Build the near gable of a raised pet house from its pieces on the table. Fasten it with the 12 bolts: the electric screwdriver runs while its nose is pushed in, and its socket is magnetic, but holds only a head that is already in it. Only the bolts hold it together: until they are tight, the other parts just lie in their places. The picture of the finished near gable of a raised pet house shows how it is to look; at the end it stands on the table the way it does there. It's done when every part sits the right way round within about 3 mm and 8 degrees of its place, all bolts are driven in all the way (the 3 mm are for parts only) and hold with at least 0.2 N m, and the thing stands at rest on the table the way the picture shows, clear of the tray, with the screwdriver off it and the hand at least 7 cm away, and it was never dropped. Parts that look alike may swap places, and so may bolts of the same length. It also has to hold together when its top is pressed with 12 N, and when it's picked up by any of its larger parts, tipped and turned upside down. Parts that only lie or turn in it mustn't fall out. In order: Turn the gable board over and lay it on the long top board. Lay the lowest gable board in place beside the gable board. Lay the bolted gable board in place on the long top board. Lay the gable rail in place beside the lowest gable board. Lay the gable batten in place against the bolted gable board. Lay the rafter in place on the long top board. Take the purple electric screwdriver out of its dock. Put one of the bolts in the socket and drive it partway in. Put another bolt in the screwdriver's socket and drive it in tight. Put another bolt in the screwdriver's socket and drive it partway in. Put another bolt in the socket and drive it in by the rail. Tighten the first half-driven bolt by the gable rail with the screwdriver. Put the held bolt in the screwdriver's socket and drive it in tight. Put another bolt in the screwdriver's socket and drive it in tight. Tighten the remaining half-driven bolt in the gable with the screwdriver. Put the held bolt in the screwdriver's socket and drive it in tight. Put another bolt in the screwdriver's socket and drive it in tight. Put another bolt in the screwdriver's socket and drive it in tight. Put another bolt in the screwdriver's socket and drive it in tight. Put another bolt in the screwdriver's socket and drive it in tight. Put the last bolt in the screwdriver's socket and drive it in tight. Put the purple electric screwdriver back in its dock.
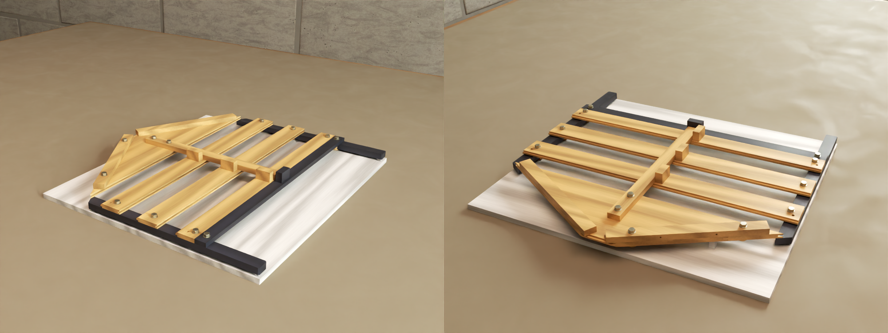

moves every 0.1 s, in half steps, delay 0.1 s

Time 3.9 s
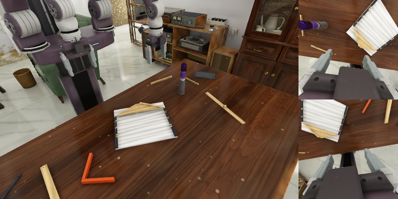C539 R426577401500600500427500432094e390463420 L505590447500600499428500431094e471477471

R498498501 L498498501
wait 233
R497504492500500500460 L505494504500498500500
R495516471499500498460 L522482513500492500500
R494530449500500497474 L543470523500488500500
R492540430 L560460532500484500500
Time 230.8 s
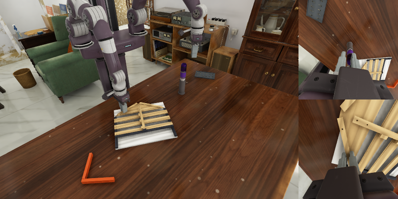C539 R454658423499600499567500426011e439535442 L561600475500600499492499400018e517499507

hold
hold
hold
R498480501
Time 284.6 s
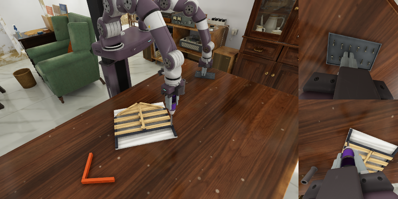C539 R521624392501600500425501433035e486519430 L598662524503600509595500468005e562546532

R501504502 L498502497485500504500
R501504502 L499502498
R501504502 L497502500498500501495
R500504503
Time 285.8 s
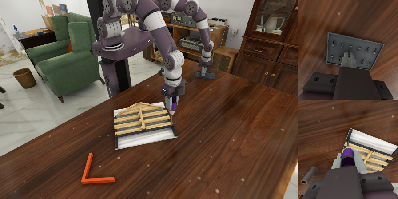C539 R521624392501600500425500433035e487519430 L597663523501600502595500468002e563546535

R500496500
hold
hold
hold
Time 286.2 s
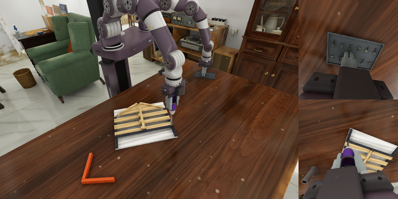C539 R521624392500600500425500433035e487519430 L597663523501600502595500468002e563546535

hold
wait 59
R497498500500500497500 L498490501
R490496497502500493500 L498464497497500500500
R484496492508500487500 L492440483492502499500
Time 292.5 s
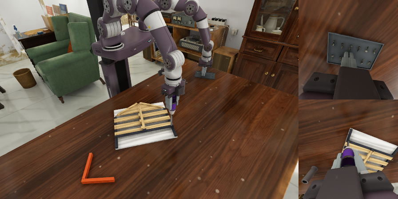C539 R521624392502600501426502433034e486519430 L597660523501600502595499468002e563543535

R476496485511500482500 L477432457482504499500
R472498483514500479500 L462436433470506500500
R467500483515500476500 L450446418462508503500
R464502479515500476500 L440456415459508506500
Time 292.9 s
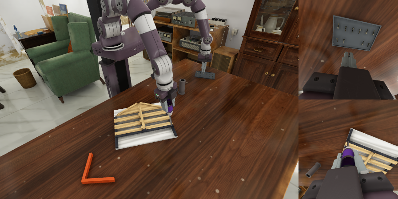C539 R515625388519597512428522435035e477520424 L590647510502599484593493465002e557530534

R463506478513500478500 L435458414456510508500
R466506478513500480500 L430456415456514511500
R474502485511500484500 L426454416456516515500
R481496492506500491500 L421456419459518519500
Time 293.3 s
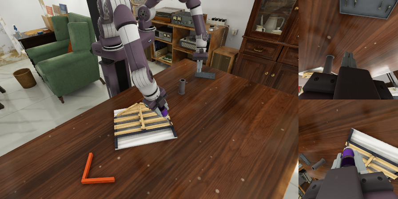C539 R509626384535591521433540438035e469525417 L576638493492590456591489460002e550526533

R489486498 L419456426459520521500
R495474504 L423460438464520522500
R500454507 L441468459473514518500
R509438516 L462478476482510513500
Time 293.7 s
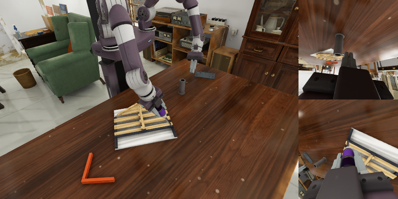C539 R508622383537590522433542438035e467521418 L560631479474575439587491451002e547526531

R529434535502496496500 L477488490489506508500
R545444556504492495500 L488494497495504504500
R556458573504490492500 L496496501
R559470584504490492500 L498496501498502501500
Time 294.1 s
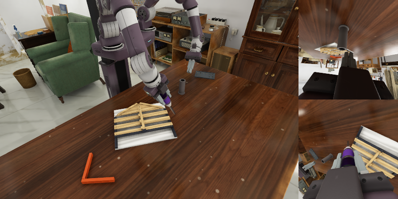C539 R516611393539589524438545436035e470512425 L557629477469571437585491449002e547527530

R558472589506490491500
R552472591508488491500
R544474595508488491500
R540476595508488491500
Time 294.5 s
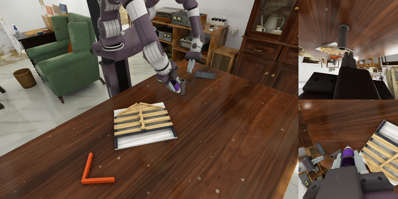C539 R528606412542585531446551433035e475507434 L557629477468570437585492448002e548527530

R537476598510488493500
R535474599510486493500
R529472601510486493500
R522470601512486493500
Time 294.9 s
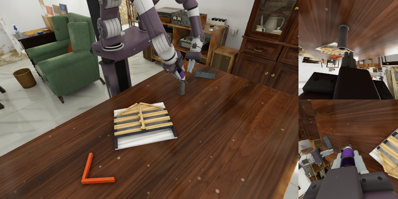C539 R536601433543581540455557432035e478503443 L557629477468570437585492448002e548527530

R515470602514484495500
R508474590512486496500
R502480566508490497500
R500486543506494498500
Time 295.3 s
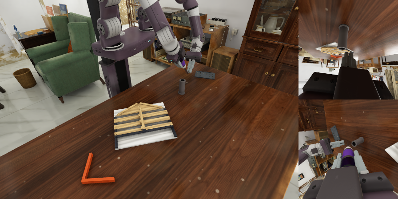C539 R539596451541577549463563432035e479499451 L557629477468570436585492448002e548527530

R499492526504496499500
R500492513
R499494506502498499500
hold
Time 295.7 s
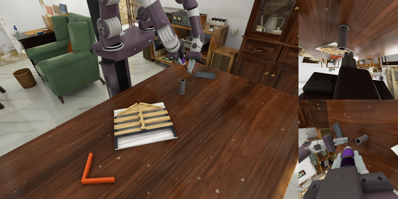C539 R539595455540576552464565433035e479499452 L557629477468570437585492448002e548527530

hold
hold
R497496502
hold
hold
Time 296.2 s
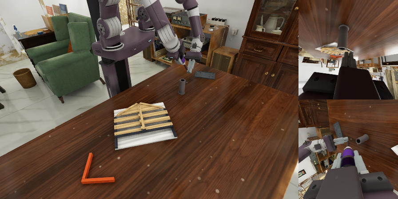C539 R539595455540575552464565433035e479499452 L557629477468570436585492448002e548527530

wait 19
R500500503
R506510508
R510518513
R510518513
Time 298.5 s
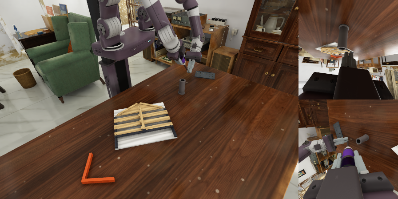C539 R540597456540575552465565433035e481501452 L557629477468570437585492448002e548527530

R507514510
R503506508
R499502506
R498500504 L497496502
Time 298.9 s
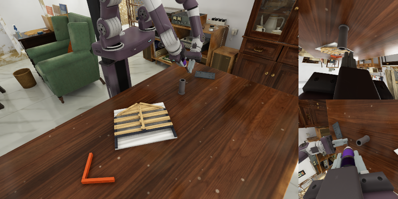C539 R542600457540575552464565433035e483502452 L557629477468570437585492448002e548527530

R499500506
R499500506
R500498507
hold
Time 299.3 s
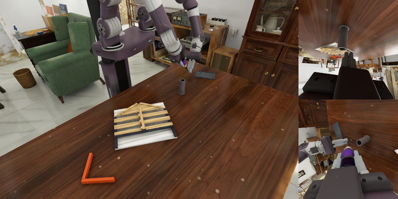C539 R542600458540576552464565433035e483502452 L557629478469571437585492448002e548527530

R502496506502500499500
R500496507
R499498508
R502502509
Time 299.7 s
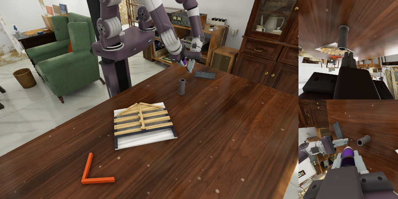C539 R543600459540576552464565433035e483502453 L557629478469571437585492448002e548527530

R502504509
R502506509
hold
R499502506
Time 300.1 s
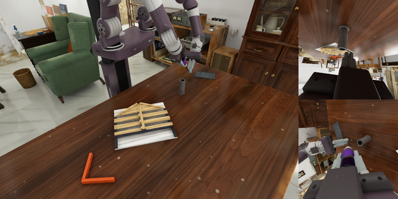C539 R543601459541575552464565433034e483502453 L558629478468571437585492448002e548527530

R498500504
R497496500
R496494498
R497496500
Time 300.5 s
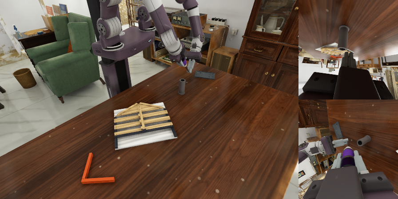C539 R543600459540575552465565433035e483502452 L557629478468571437585492448002e548527530

hold
hold
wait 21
L497498500500498500514
L497498500500498500512
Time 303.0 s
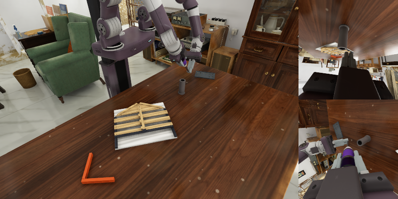C539 R543600459540575552464565433035e483502452 L557629478469571437585492449004e547527530

hold
hold
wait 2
R497496500
R491484492 L504504509505500496500
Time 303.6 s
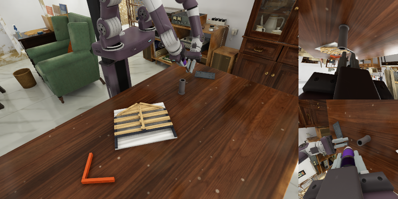C539 R543600459540575552465565433035e483502452 L557629477469571436586492449014e547527530

R483468478 L516510521510500493500
R478468461497506500500 L527514525514496489500
R476486448494512502500 L538516524516492485500
R473500428489518506500 L557520529523490480500
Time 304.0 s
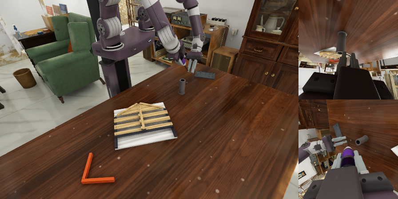C539 R539596451542576549461564433035e479499451 L563632482476578442586490450014e548526531

R469510410486524508500 L576526540530486477500
R462514401486526511500 L586530550536486475500
R454514399484528512500 L592532558541486474500
R446512403484528512500 L590530565543488477500
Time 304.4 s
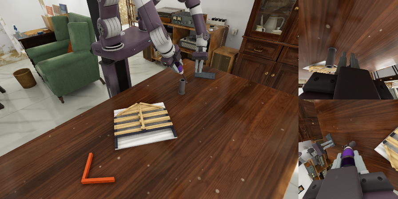C539 R531599431544584533445554436035e474499446 L581638492495592462589487456014e551526531

R440512405487528512500 L587528572544490482500
R434512407488526514500 L582528578544492485500
R431512412488526517500 L576528583546494488500
R424510417488526517500 L570532585546494491500
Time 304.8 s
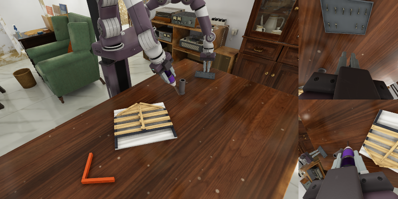C539 R517602411539590517428542444035e468498440 L599645507506600492590491457014e558531530

R421510422489526516500 L563538583542494493500
R413510425492526516500 L544542562532496496500
R410512431493526518500 L521540531516500498500
R404512437493524518500 L507530512507500500500
